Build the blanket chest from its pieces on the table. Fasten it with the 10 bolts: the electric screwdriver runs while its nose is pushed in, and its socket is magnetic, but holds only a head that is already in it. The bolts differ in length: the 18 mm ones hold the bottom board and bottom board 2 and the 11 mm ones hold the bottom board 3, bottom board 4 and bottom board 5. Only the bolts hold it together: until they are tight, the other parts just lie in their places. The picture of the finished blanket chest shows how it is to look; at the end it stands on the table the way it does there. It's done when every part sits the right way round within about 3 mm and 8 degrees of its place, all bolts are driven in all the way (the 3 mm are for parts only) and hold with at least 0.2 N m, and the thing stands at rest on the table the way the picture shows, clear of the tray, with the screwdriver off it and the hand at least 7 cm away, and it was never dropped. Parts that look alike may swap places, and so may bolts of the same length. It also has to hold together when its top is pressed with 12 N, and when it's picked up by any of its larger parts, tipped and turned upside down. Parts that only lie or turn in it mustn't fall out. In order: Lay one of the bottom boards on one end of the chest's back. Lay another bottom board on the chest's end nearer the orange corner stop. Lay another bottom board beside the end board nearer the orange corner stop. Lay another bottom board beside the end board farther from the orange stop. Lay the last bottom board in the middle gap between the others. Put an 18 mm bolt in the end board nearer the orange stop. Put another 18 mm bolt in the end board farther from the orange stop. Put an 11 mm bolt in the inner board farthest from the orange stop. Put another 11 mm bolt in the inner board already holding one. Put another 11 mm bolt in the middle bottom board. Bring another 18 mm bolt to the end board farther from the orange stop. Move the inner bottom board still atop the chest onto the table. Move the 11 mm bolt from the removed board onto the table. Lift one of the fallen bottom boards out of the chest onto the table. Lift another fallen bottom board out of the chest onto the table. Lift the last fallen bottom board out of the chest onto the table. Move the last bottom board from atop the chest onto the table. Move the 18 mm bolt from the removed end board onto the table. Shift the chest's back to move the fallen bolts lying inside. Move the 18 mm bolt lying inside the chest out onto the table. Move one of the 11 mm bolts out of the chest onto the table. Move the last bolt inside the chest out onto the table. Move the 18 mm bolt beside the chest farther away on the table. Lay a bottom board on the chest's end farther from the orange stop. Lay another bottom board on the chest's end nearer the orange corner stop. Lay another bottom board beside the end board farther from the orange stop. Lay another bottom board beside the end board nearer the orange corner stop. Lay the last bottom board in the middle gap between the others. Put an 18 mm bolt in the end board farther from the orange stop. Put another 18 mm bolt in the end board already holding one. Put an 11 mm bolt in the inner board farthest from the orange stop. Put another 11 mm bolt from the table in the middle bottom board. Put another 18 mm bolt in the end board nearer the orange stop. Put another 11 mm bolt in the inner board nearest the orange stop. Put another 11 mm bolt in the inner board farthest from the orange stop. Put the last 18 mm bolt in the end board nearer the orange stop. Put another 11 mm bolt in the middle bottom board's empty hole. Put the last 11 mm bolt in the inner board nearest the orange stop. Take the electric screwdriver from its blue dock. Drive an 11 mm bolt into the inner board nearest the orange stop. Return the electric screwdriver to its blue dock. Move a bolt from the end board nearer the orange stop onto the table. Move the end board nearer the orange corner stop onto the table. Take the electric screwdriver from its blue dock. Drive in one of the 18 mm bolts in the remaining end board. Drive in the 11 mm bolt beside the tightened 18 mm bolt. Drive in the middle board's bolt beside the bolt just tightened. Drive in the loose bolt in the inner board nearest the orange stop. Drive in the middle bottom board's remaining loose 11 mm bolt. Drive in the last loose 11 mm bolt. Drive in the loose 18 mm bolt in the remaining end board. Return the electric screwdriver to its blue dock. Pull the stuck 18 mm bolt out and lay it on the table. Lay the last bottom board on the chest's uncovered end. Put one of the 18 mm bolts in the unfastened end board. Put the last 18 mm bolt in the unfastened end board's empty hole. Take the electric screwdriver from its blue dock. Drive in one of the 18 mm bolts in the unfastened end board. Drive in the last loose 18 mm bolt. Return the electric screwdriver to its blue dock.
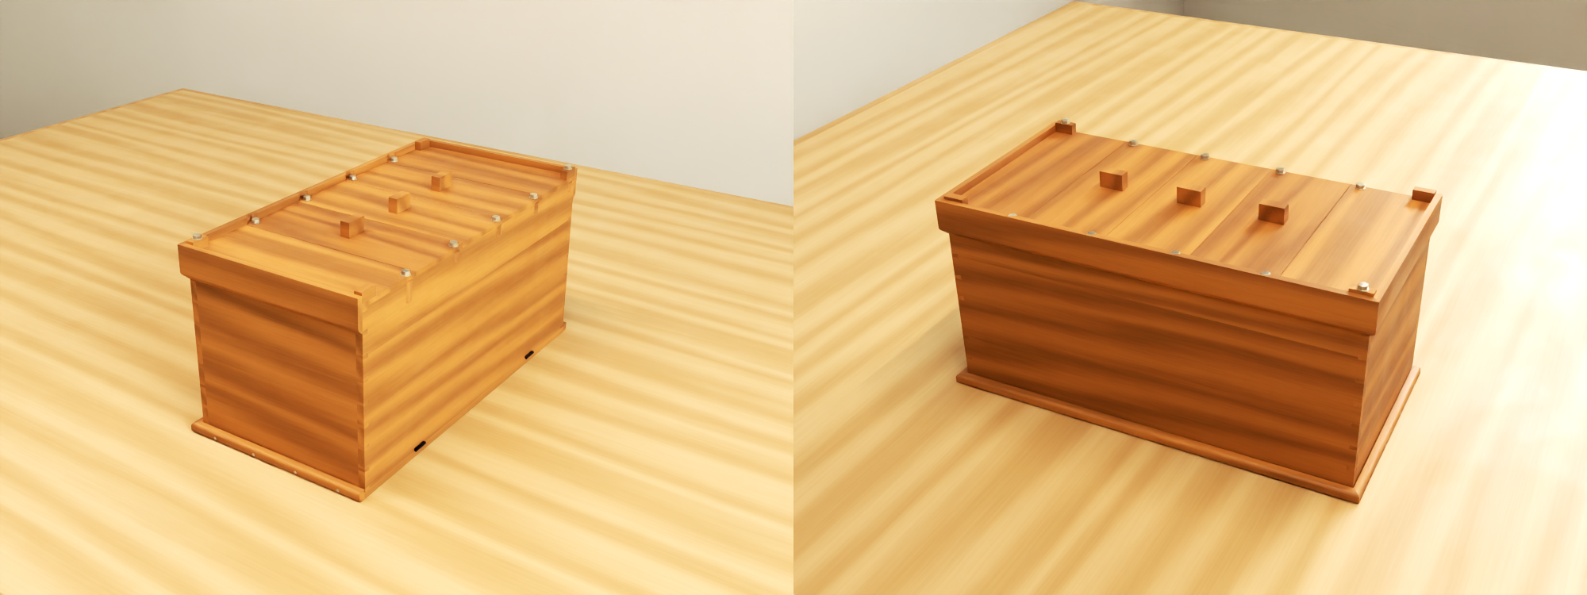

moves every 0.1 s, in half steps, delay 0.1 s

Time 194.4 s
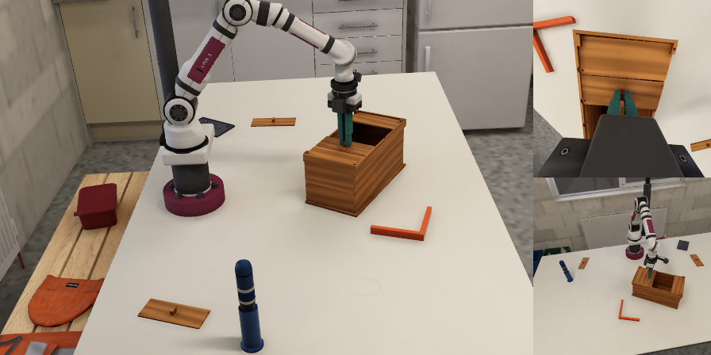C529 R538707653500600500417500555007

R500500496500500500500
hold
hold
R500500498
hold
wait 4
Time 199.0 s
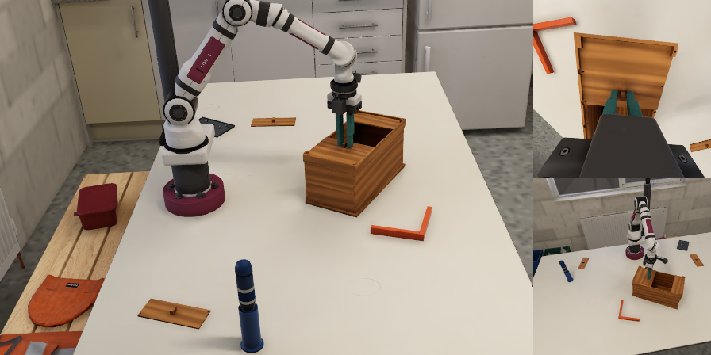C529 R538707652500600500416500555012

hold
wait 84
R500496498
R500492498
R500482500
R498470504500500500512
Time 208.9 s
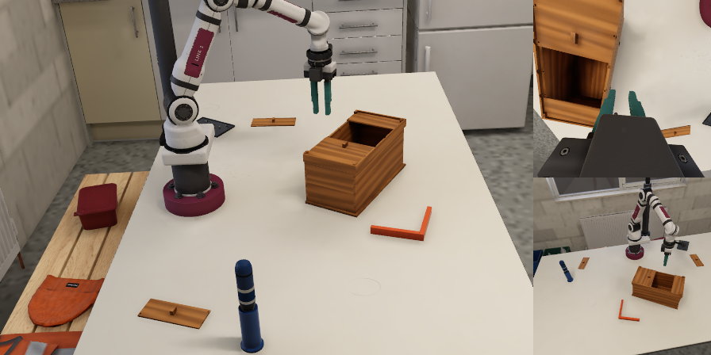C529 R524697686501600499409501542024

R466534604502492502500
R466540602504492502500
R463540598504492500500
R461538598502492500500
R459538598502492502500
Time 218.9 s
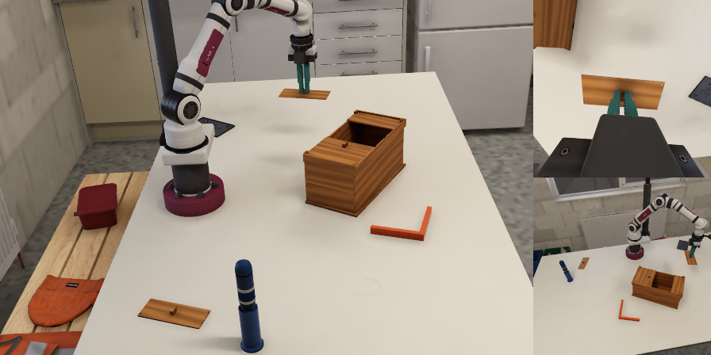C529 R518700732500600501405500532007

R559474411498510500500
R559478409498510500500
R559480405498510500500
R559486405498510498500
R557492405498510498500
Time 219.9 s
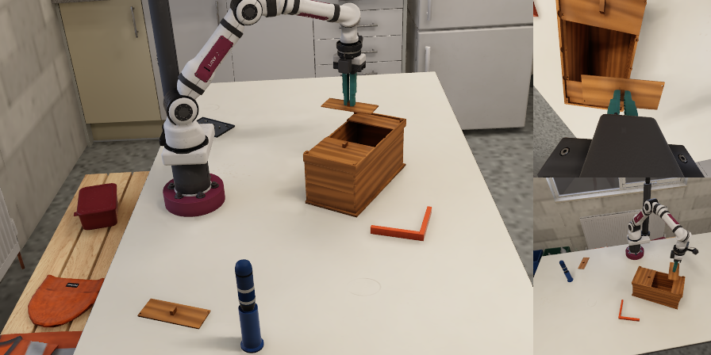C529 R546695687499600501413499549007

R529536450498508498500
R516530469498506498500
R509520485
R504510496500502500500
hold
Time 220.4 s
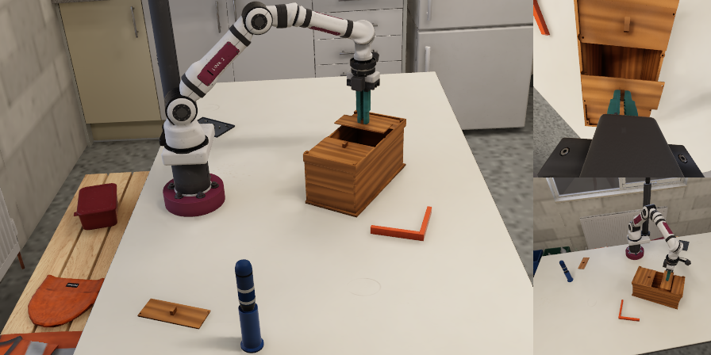C529 R553703676500600500417500555007

hold
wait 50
R502504502
R502510502
R502514502
R502514504
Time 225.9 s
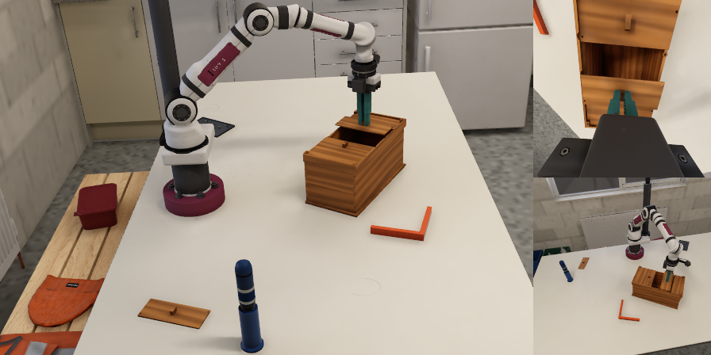C529 R553704676500600500417500555007

R502514504498498500500
R504512504
R506508504
hold
R504502502
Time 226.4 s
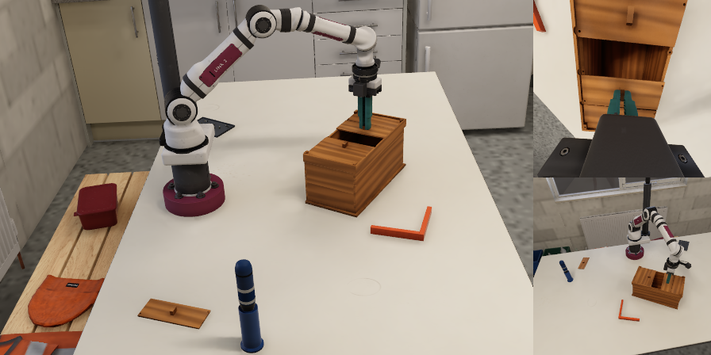C529 R554707677500600499416500555007

hold
hold
R502502500
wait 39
R502502500500500500509
hold
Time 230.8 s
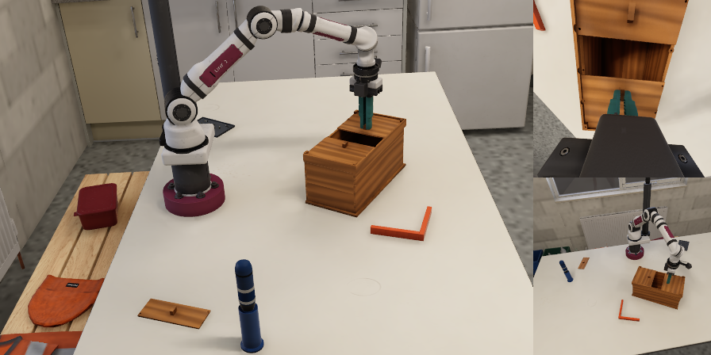C529 R555708677500600500416500555007

R502502500500500500514
R502502500500500498505
hold
R500498500500500500500
hold
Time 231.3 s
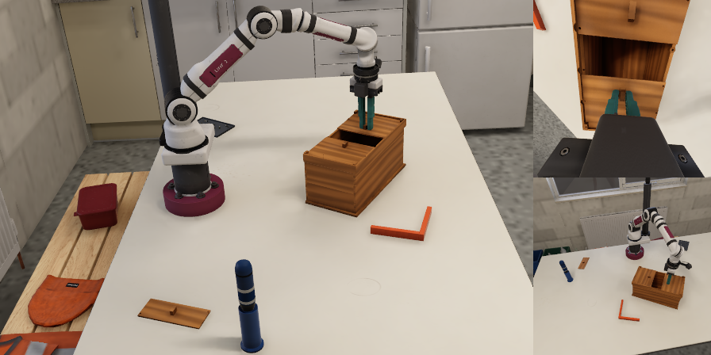C529 R555708678500600500416500555012

hold
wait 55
R500496498
R500490498
R498482498
R496472496500500500512
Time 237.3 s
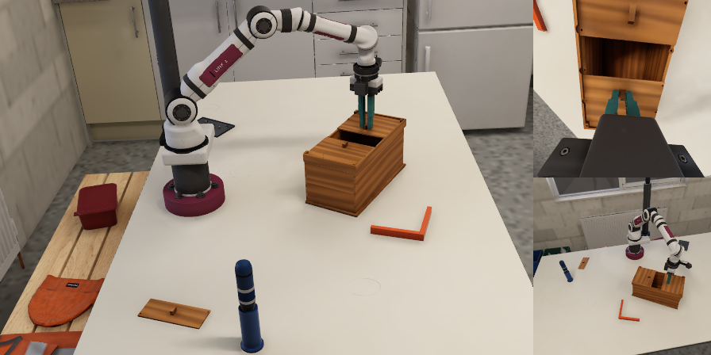C529 R555706677500600500416500555012

R493464482
R488460467500498500500
R479462449500496500500
R470468436500496502500
R462478420500496502500
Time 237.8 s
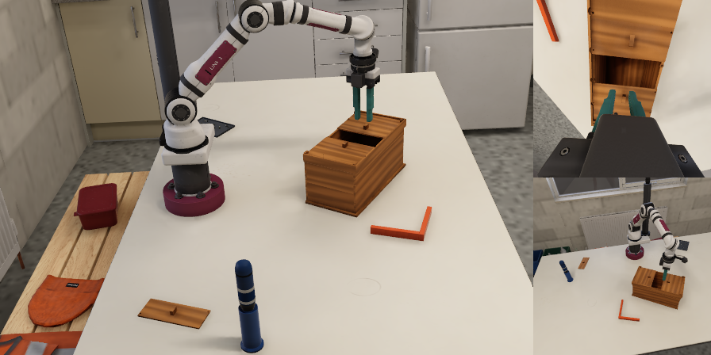C529 R551697669501600500415500553024

R453490408498496502500
R449500403498496502500
R447506403498496502500
R447508403498496502500
R445512405498496502500
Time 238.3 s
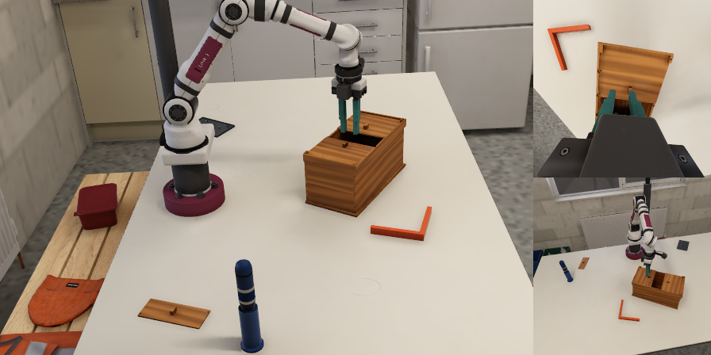C529 R538696643500600500414500550024

R441514407498496502500
R439516413498496502500
R439516415
R441518413498498502500
R439520413498496502500
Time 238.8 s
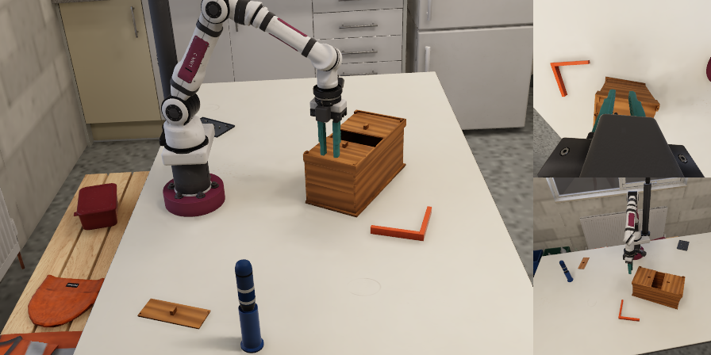C529 R523700620500600501412500548024

R437522415
R433526416498498502500
R431528416498498502500
R429530418498496502500
R430532420
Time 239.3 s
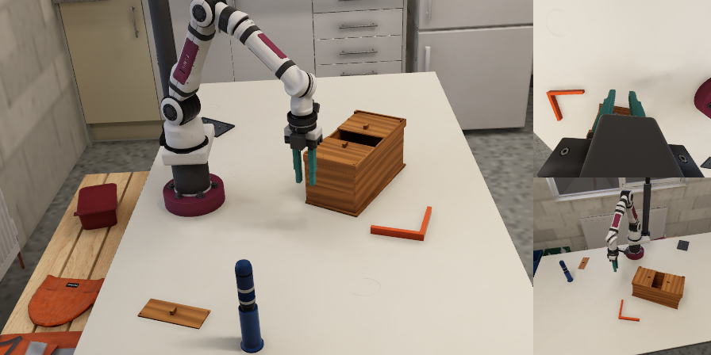C529 R507706600500600501411500546024

R428532422498498500500
R424532422498498500500
R422534424498496502500
R424532426
R426532428498496502500
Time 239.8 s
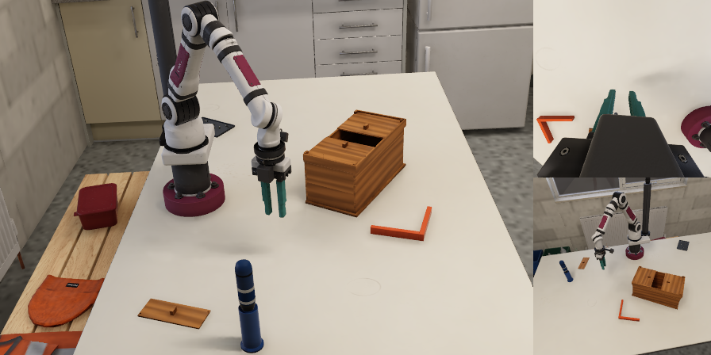C529 R488714580501600501410500543024

R426532430
R424530430498498502500
R420530430498498502500
R418534430496496502500
R418538434496496502500
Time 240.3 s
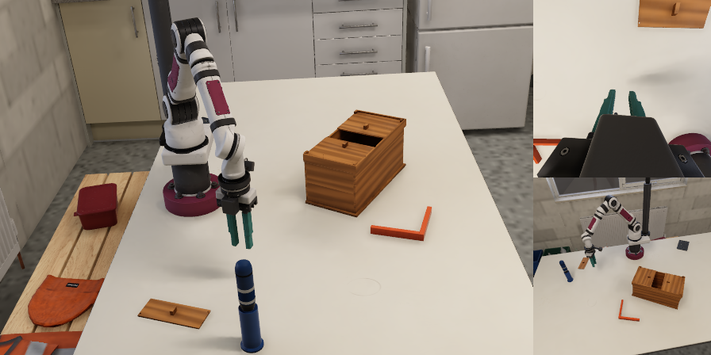C529 R468722562501600501409500541024

R416536436498496502500
R414534437498496502500
R415530439498496502500
R417530440498496502500
R421528446498496502500
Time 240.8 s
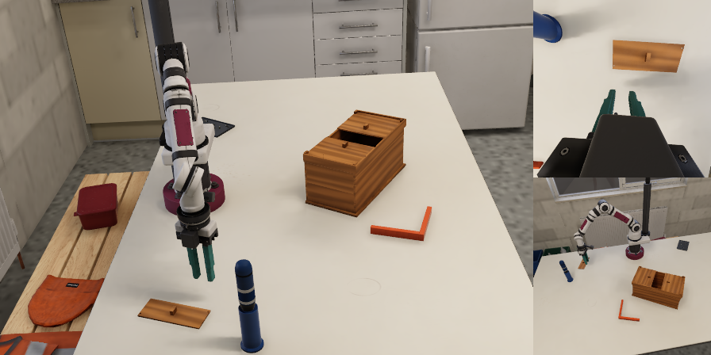C529 R447730546501600501407500538024

R429524454498496500500
R444520465498496500500
R461514476
R477508487
hold
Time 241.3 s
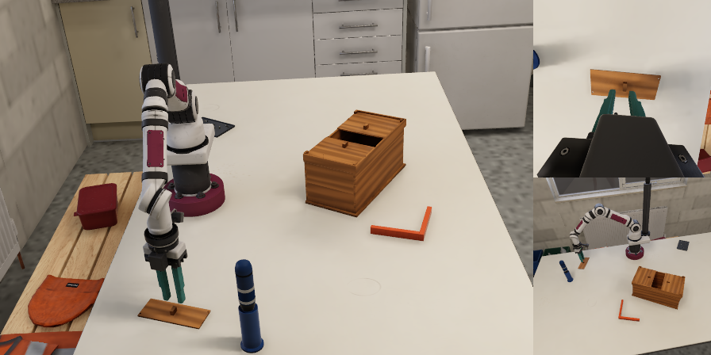C529 R432735537501600501406500535024

hold
hold
hold
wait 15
R500500500500500500496
R500504500
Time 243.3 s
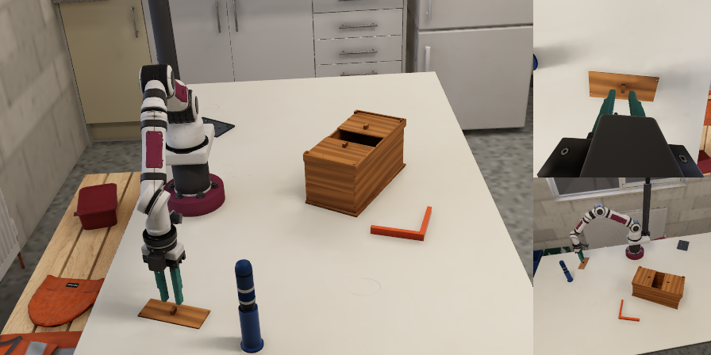C529 R432736536500600500406500535024

R498506500
R498512500
R498520500
R498526500
R498528498
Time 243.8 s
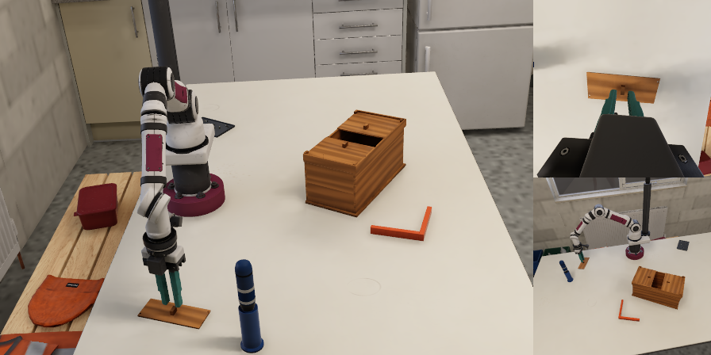C529 R432738536500600500406500535020

R498522498
R498516500
hold
R500504502
hold
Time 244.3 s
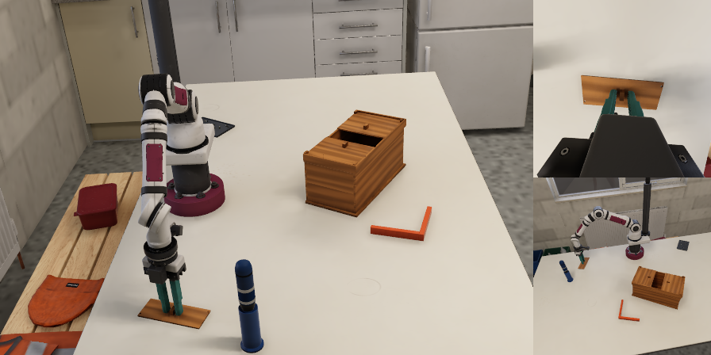C529 R431743536500600500406500535020

R500500500500500500480
hold
hold
hold
hold
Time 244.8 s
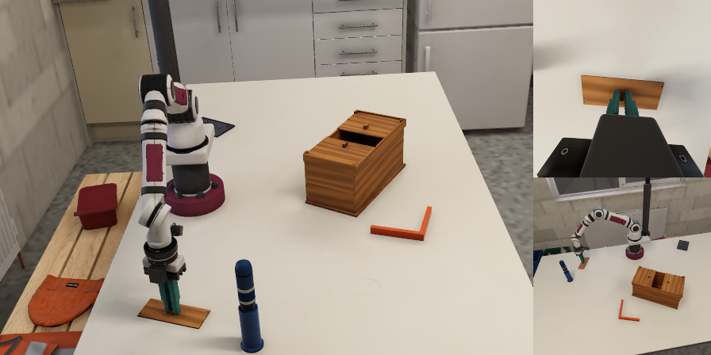C529 R431743536500600500406500535007

hold
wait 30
R500496500
R500490502
R504478504
R515464511
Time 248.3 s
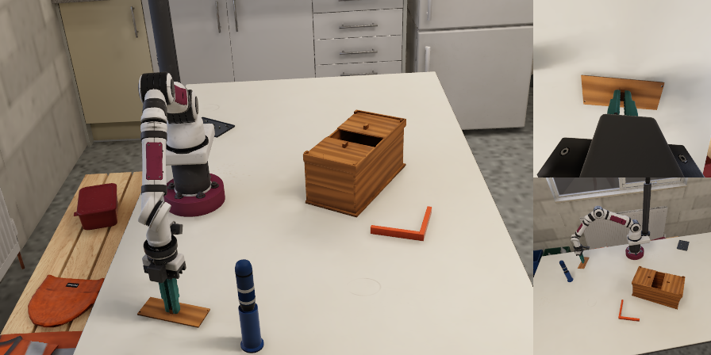C529 R431742537500600500406500535007

R531456520500502500500
R552452531500504500500
R566452538502504500500
R577452548502504500500
R581454554502504500500
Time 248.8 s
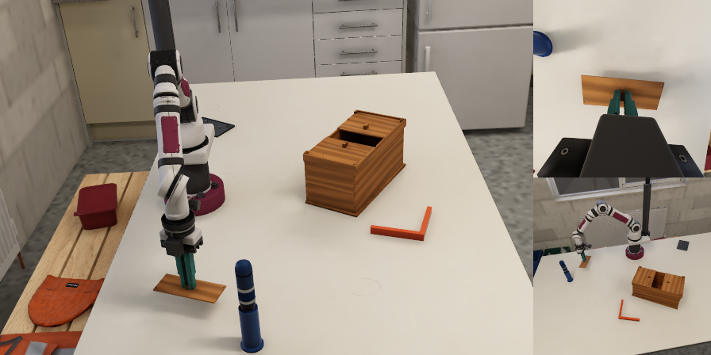C529 R443730544500600499407500537007

R585456557502504498500
R585458559502504498500
R586460563502504498500
R584460566504504498500
R582460570504504498500
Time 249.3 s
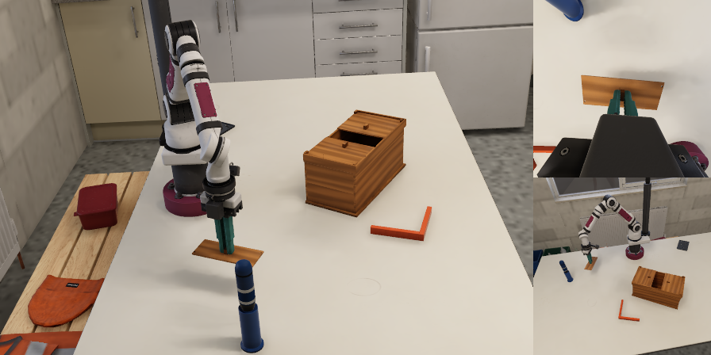C529 R467718561500600499409500541007

R580462572502504498500
R580466572
R578468574502502498500
R576470578504504498500
R576470580
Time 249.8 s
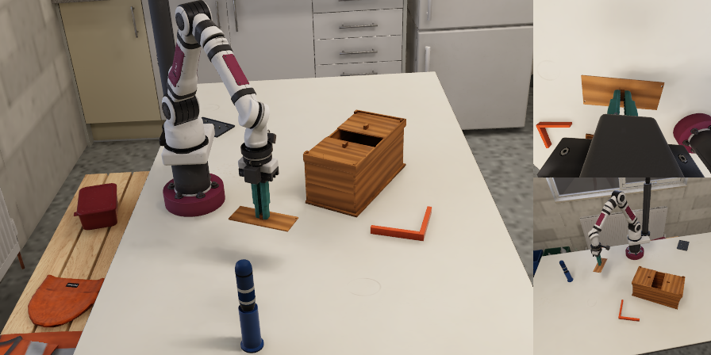C529 R485710578500600499410500543007

R577472582502504500500
R575474582
R572478580502502498500
R571480582504504498500
R571480586504504498500
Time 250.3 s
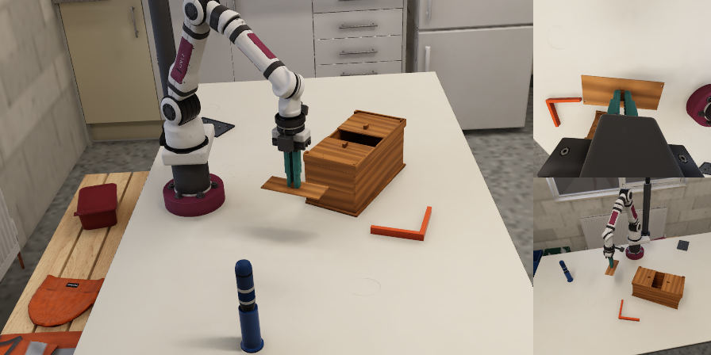C529 R504703598499600499411500546007

R569478588
R565478589502502498500
R561478587502504498500
R561478589
R561482591504504498500
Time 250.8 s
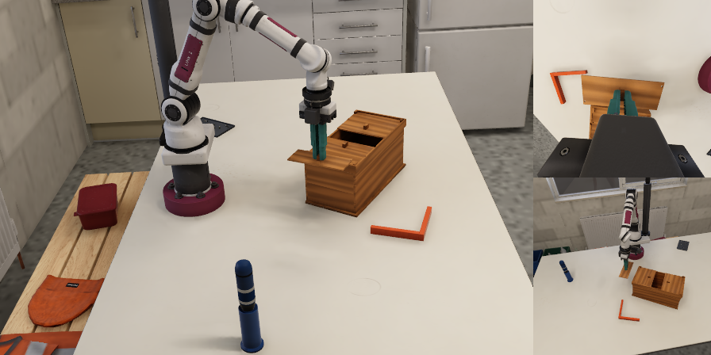C529 R520697621500600499413500549007

R561490595504504498500
R559494597502504498500
R557498597502504498500
R555504597502506498500
R551514597
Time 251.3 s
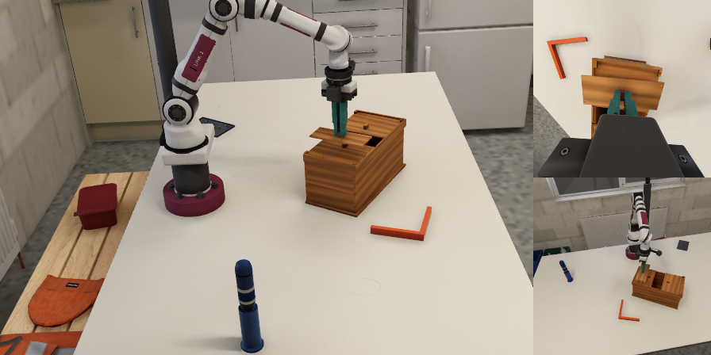C529 R535695645500600499414500552007

R545522590502504498500
R536528574504504498500
R529528555504504498500
R518524533
R511518515
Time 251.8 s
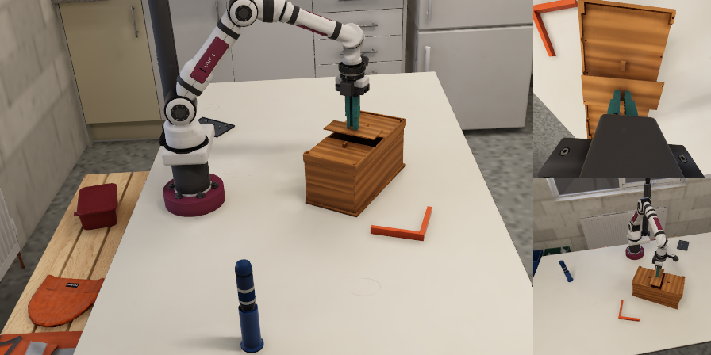C529 R545701664500600500416500555007

R504510506
R502502502500502500500
hold
R500500500
hold
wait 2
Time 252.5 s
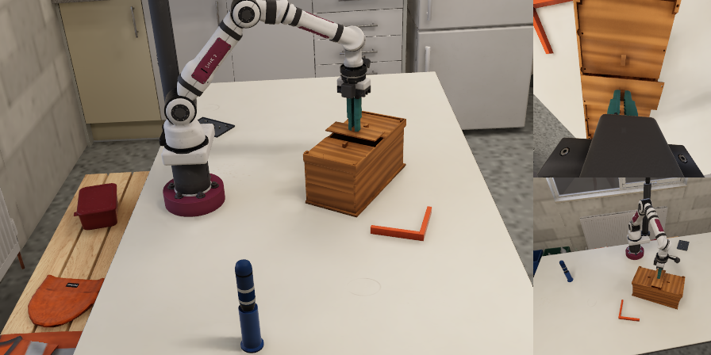C529 R545702665500600500417500556007

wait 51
R500504500
R502508498
R502512498
R502514500
R500516500
R500514500500498500500
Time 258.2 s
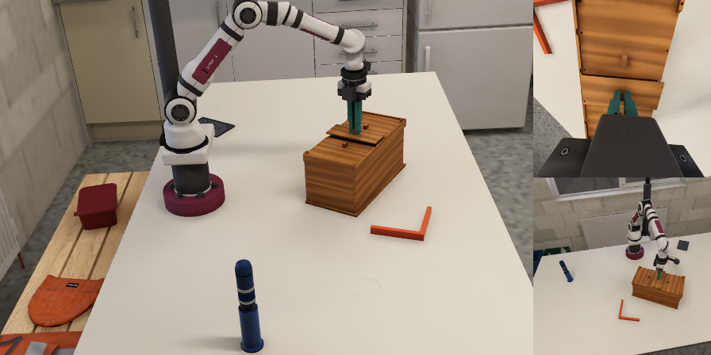C529 R546705665500600500417500556007

R502510500
R502506500
R502504498
R502502500
hold
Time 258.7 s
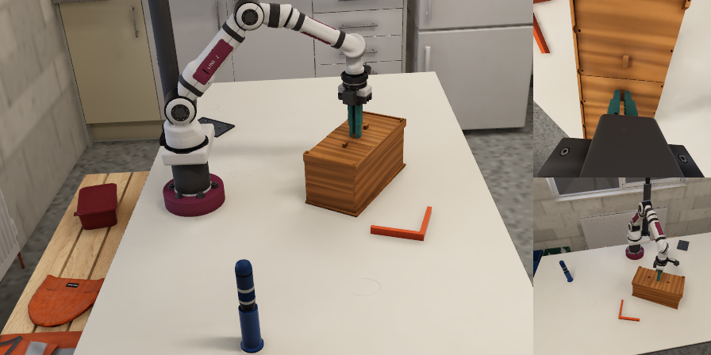C529 R546707665500600500416500555007

R502500500
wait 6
R502500500500500500509
hold
R502500500500500500515
R502502498500500500506
